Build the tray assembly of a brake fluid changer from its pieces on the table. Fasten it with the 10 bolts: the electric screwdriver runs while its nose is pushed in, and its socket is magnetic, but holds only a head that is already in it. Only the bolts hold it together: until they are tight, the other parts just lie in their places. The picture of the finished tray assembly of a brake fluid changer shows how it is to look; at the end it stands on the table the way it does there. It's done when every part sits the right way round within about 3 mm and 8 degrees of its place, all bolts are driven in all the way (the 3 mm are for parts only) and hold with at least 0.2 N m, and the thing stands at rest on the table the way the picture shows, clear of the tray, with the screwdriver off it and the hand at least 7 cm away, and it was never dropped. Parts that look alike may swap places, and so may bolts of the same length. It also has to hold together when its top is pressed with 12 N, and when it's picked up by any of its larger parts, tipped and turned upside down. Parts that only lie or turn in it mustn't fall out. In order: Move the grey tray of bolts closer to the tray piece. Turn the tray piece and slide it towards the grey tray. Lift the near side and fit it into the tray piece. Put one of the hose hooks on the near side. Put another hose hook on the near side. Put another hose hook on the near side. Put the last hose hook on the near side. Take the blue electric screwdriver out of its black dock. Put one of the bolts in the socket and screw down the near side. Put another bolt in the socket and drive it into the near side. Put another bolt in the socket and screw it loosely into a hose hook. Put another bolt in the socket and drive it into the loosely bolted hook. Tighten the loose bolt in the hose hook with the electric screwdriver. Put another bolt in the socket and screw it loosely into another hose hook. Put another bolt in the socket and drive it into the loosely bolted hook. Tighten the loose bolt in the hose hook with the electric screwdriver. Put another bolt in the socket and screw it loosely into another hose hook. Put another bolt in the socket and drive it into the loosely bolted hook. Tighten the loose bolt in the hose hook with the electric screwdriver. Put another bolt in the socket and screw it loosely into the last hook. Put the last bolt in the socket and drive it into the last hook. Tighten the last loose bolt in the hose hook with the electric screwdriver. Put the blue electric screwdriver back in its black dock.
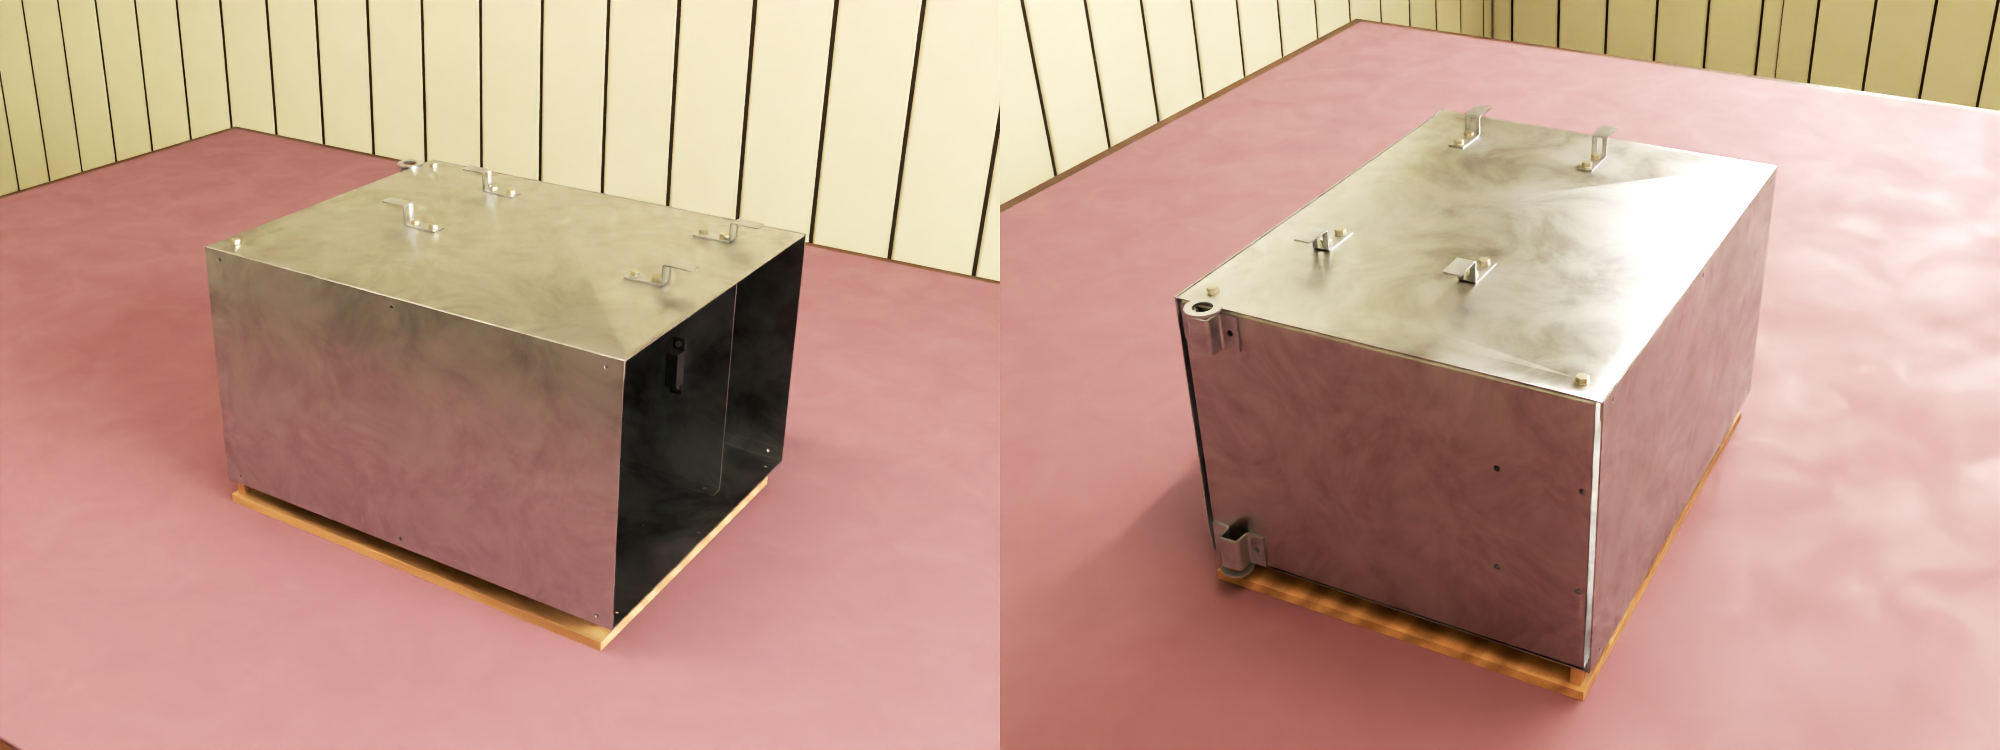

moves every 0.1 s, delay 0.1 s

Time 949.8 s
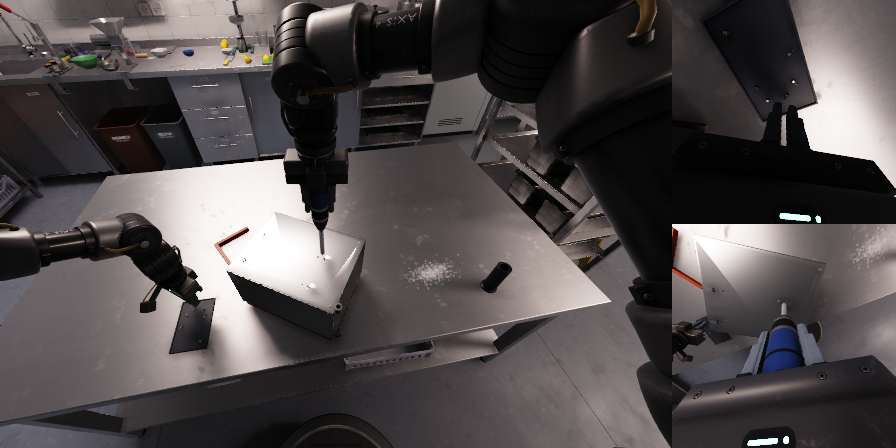C548 R491596348500600500600500500037e544512318 L395678336500600500411500545008e365573298

R501509500
R501506499
R500503499
R500502500
hold
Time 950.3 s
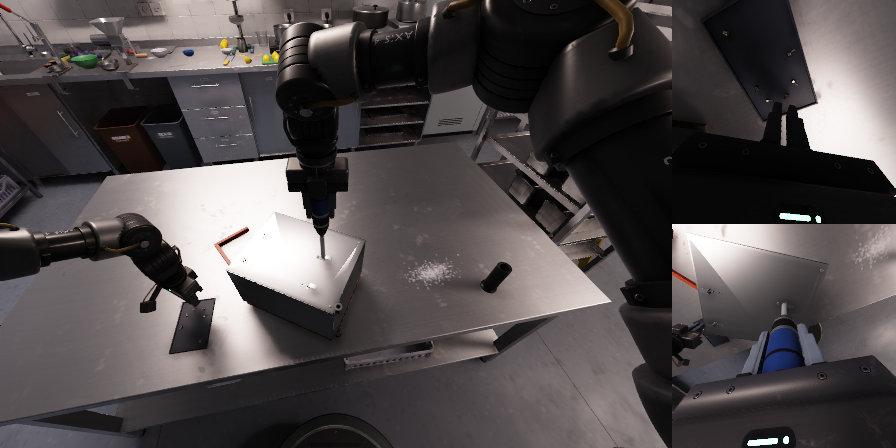C548 R491600348500600500600500500037e544514319 L395678337500600500411500545008e365573298

hold
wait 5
R500499499
hold
R500500499
R500499499
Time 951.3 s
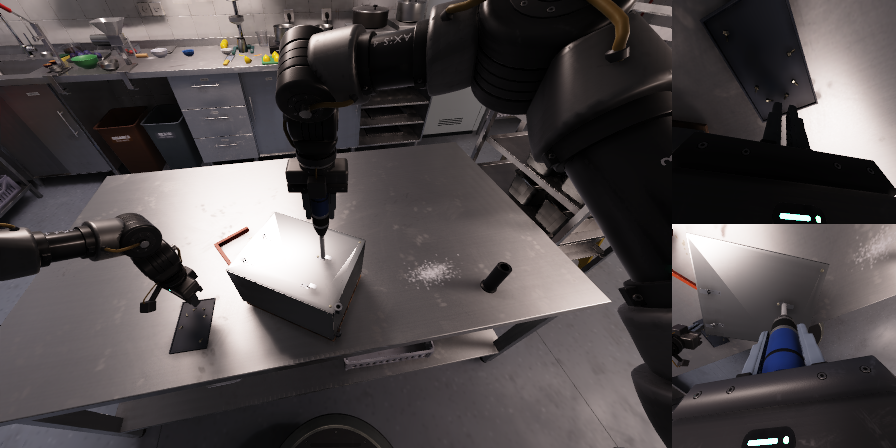C548 R491600348500600500600500500037e544515319 L396678337500600500411500545008e365573298

R500499499
R501499499
hold
hold
R501499500
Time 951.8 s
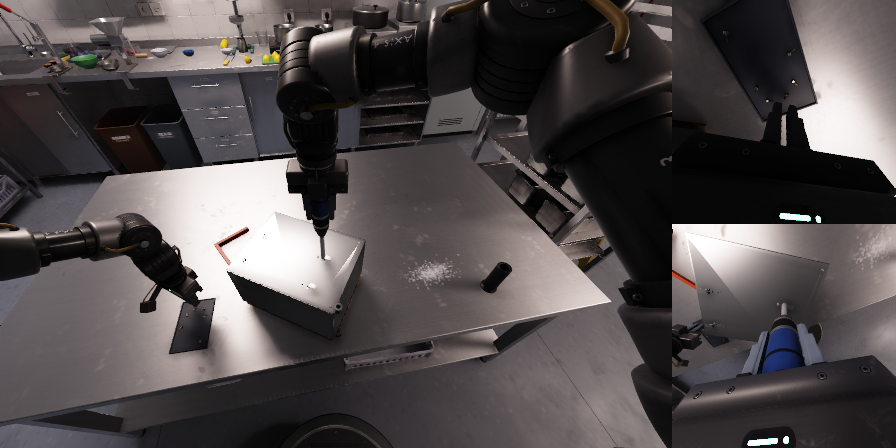C548 R491601348500600500600500500037e544515319 L396678337500600500411500545008e365573298

R501500501
R500500501
R499500500
R499500499 L500500500
hold
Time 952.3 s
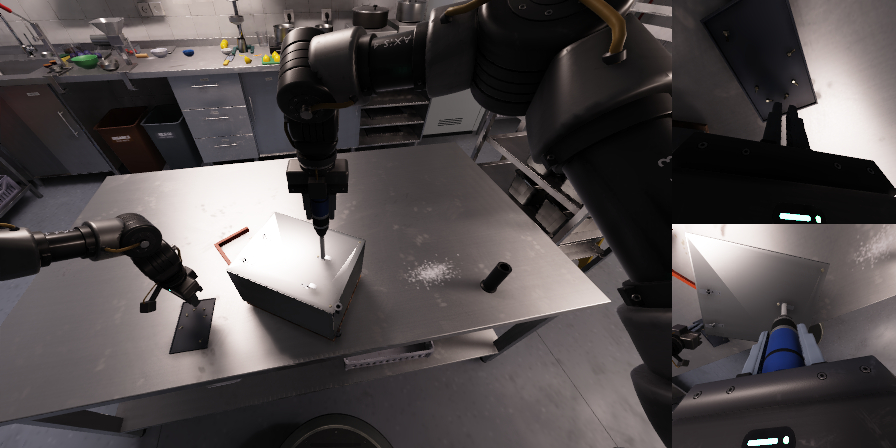C548 R491601348500600500600500500037e544515319 L395678337500600500411500545008e365573298

R500500499
hold
R501499500
R501499500500500500500
hold
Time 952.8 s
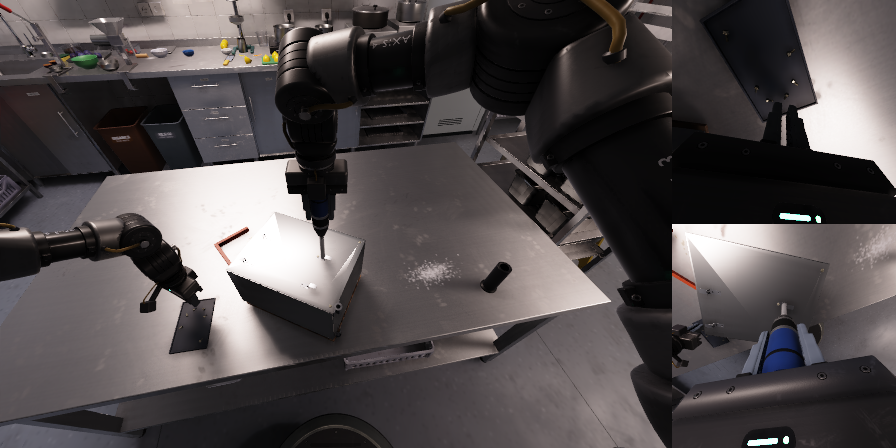C548 R491601348500600500600500500037e544515319 L395678337500600500411500545008e365573298

hold
hold
Re503516508
hold
R501501500
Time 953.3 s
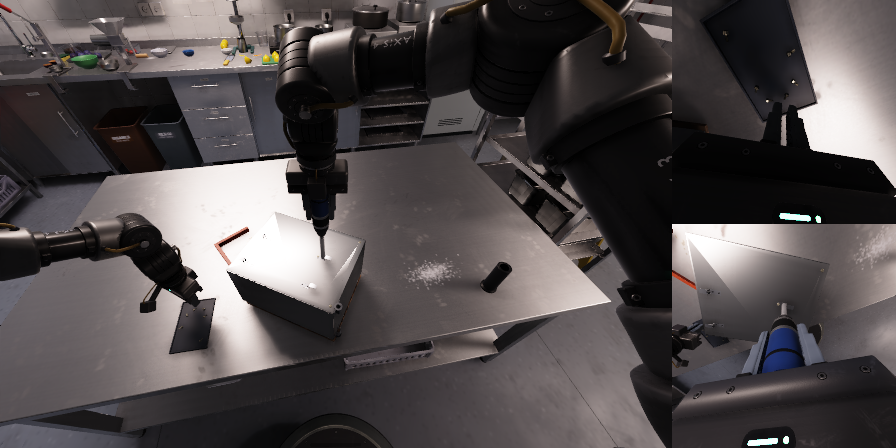C548 R491601348500600500600500500037e545519322 L395678337500600500411500545008e365573298

R501502500
R500503499
hold
R500503500
hold
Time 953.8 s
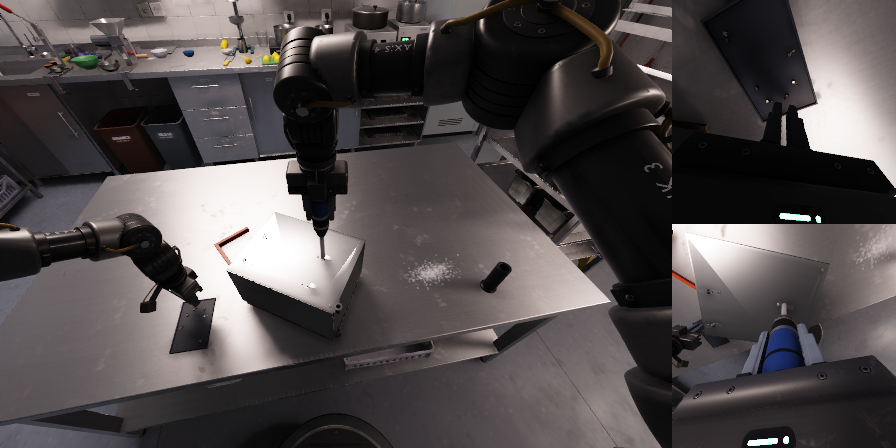C548 R491601348500600500600500500037e545520322 L395679337500600500411500545008e365573298

R501503500
R501503500
hold
R500503500
R500504500
